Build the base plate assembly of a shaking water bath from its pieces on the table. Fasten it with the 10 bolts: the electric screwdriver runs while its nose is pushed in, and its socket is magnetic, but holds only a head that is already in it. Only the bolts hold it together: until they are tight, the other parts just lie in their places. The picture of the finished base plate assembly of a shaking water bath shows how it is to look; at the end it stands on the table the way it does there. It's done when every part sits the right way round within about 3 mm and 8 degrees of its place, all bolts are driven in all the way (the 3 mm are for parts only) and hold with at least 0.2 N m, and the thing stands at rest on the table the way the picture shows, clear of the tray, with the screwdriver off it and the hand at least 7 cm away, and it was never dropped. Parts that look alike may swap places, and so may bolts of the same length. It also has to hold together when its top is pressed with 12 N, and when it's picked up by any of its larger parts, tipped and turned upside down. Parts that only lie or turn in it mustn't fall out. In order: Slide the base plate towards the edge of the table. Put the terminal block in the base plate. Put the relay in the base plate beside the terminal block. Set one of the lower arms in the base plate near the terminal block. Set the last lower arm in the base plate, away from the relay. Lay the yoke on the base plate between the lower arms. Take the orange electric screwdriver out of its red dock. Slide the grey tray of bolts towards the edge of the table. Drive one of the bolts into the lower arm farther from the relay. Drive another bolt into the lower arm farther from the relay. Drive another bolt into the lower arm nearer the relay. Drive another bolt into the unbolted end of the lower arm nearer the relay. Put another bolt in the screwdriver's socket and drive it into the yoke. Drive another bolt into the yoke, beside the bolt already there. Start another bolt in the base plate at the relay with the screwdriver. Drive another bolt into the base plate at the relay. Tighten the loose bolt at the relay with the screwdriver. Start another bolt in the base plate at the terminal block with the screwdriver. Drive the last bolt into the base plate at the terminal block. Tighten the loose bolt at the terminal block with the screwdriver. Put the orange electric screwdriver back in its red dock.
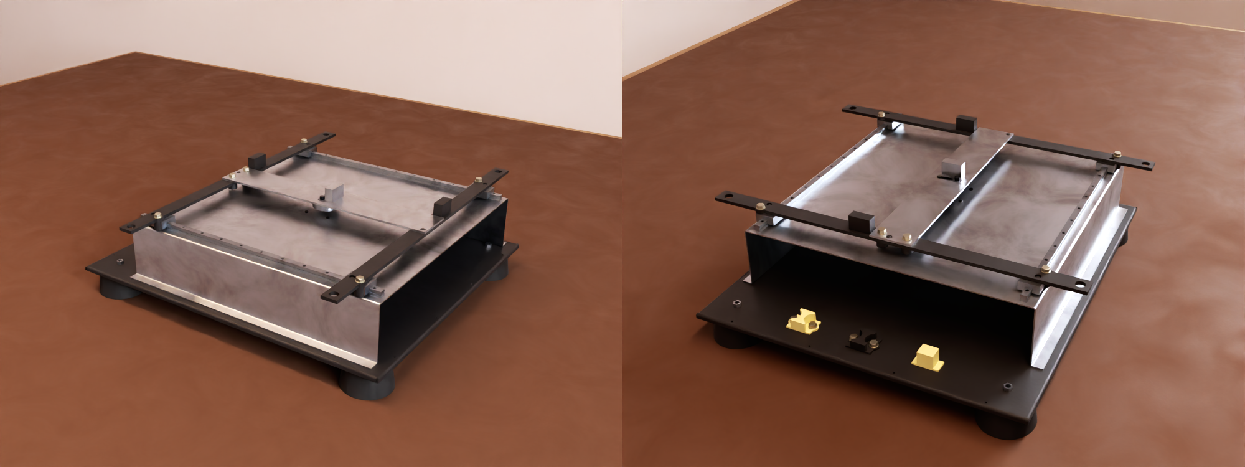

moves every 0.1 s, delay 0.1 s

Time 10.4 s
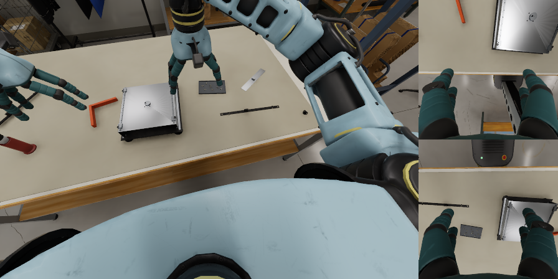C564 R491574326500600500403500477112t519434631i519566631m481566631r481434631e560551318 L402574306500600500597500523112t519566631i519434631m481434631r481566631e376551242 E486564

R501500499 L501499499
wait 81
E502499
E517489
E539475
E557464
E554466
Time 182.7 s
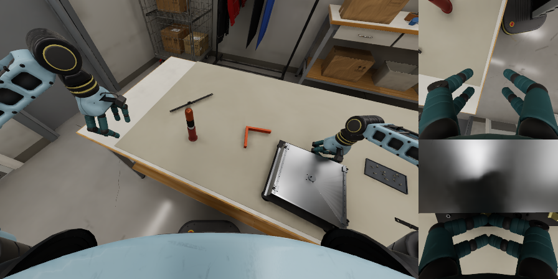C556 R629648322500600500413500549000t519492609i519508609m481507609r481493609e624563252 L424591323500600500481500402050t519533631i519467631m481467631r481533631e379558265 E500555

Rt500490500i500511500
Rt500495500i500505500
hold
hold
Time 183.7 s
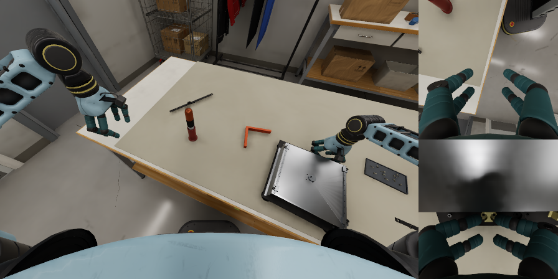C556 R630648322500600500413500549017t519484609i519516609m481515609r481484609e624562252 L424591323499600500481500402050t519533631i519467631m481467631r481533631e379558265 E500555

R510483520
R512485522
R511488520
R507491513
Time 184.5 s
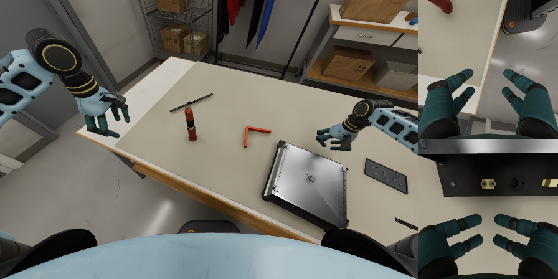C556 R635640332500600500413500549017t519484609i519516609m481515609r481484609e621563259 L424591322499600500481500402050t519533631i519467631m481467631r481533631e379558265 E500555

hold
hold
R500499499
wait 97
R500497499
R500493500
R500486500
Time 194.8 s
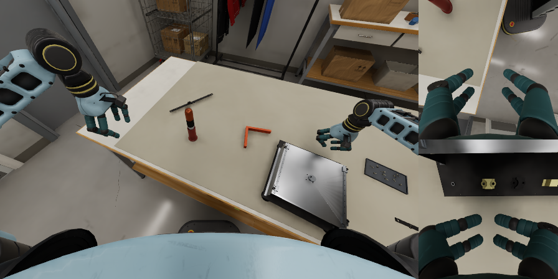C556 R635640332500600500413500549017t519484609i519516609m481515609r481484609e621563259 L424591322499600500481500402050t519533631i519467631m481467631r481533631e379558265 E500555

R499478500t500499500i500501500m500502501r500499500
R500470500t500493500i500507500m500508501r500493500e502489498
R500464500
R501462500500504500500m500506500
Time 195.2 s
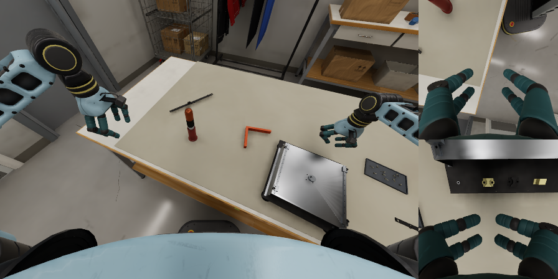C556 R635631332500600501413500549026t519478609i519521609m481521610r481479609e622560258 L424592322499600500481500402050t519533631i519467631m481467631r481533631e379559265 E500555

R500463499500509500500
R500469498500518500500
R499477497499526500500
R499487497499536500500
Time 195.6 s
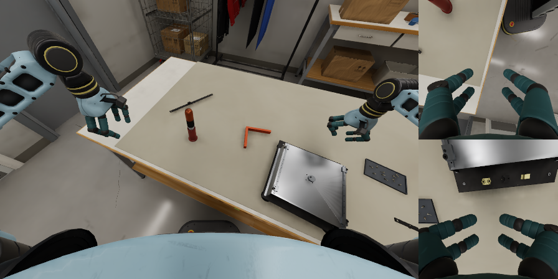C556 R635620332500600501423500564030t519477609i519523609m481523609r481477609e623558256 L424592322499600500481500402050t519533631i519467631m481467631r481533631e379559265 E500555

R499494497500545500500
R499498496500550500500
R499499495500550501500
R499499495500551501500
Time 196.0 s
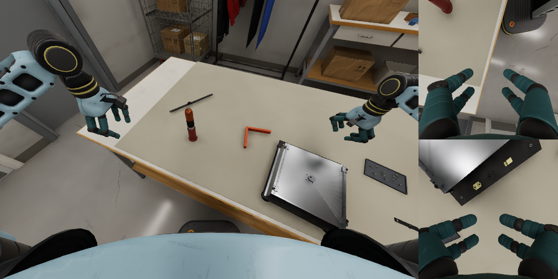C556 R635619331501600500462500593031t519477609i519523609m481523609r481477609e623558256 L424592322499600500481500402050t519533631i519467631m481467631r481533631e379559265 E500555

R499499496500552500500
R499499496500553500500
R499500496500551500500
R500500495500551500500
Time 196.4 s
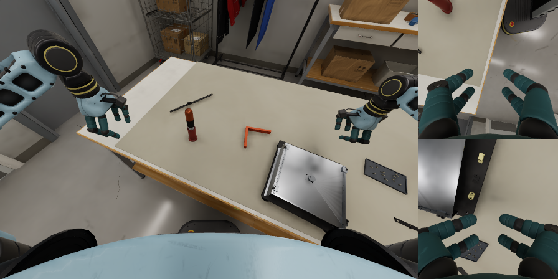C556 R635619330500600500531500595031t519477609i519523609m481523609r481477609e624558254 L424592322499600500481500402050t519533631i519467631m481467631r481533631e379559265 E500555

R500499496500552500500e501497498
R499498496500553500500
R499498497501551500500
R499499497500547500500
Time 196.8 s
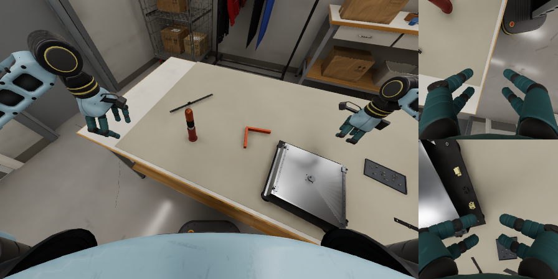C556 R635619329500600500576500564031t519477609i519523609m481523609r481477609e624558254 L424592322499600500481500402050t519533631i519467631m481467631r481533631e379559265 E500555

R499499497500542500500
R499499497500533500500
R499499498500523500500
R500499498500513500500
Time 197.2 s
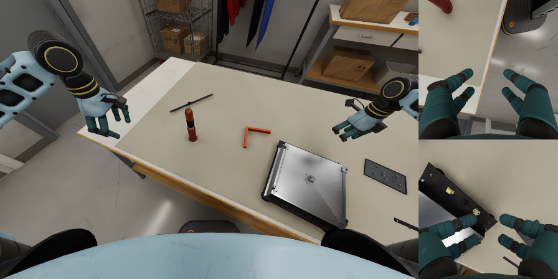C556 R635619328500600500598500522031t519477609i519523609m481523609r481477609e624558253 L424592322499600500481500402050t519533631i519467631m481467631r481533631e379559265 E500555

hold
hold
hold
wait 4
B501501501
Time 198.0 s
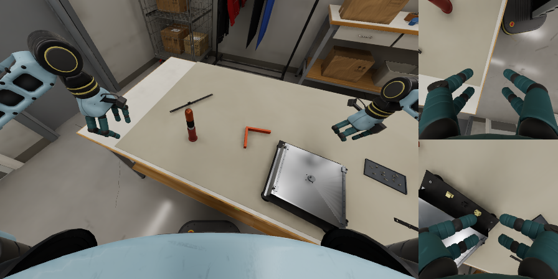C556 R635619328500600500599500514031t519477609i519523609m481523609r481477609e624558253 L424592322499600500481500402050t519533631i519467631m481467631r481533631e379559265 E500555

B504507504
B510518510
B516530517
R494497501500500499500 B522541523
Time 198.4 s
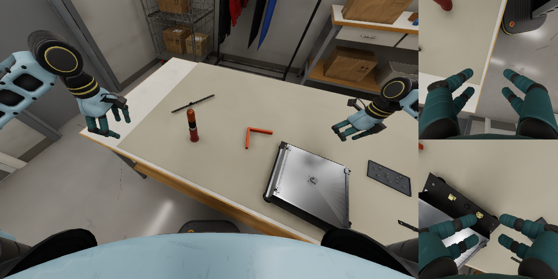C555 R634619329499600500599501514031t519477609i519523609m481523609r481477609e622558254 L424591323499600500481500402050t519533631i519467631m481467631r481533631e377559266 E500555

B526549528
B528555531
B529556532
B529555531
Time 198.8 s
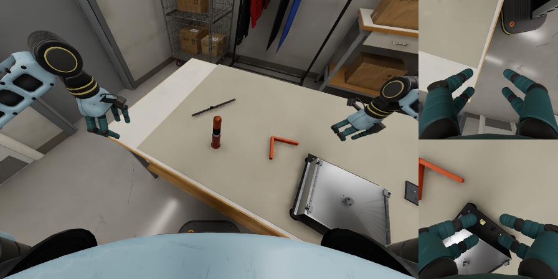C556 R634619328500600500599500514031t519477609i519523609m481523609r481477609e624558252 L424592323500600500481500402050t519533631i519467631m481467631r481533631e379559264 E500555

B527551529
B523545526
B518535521
B513524514
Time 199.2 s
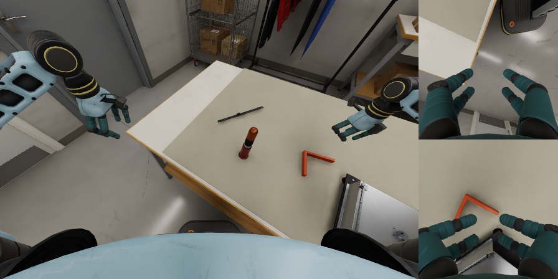C556 R635619328500600500599500514031t519477609i519523609m481523609r481477609e625558251 L425592322500600500481500402050t519533631i519467631m481467631r481533631e380559264 E500555

B507511506
B505507504
B510511508
B519522515
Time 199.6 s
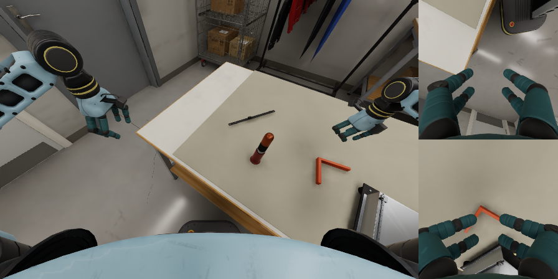C556 R635619328500600500599500514031t519477609i519523609m481523609r481477609e623558254 L424591322499600500481500402050t519533631i519467631m481467631r481533631e377559266 E500555

B528532522
B535541527
B539546531
B541549533
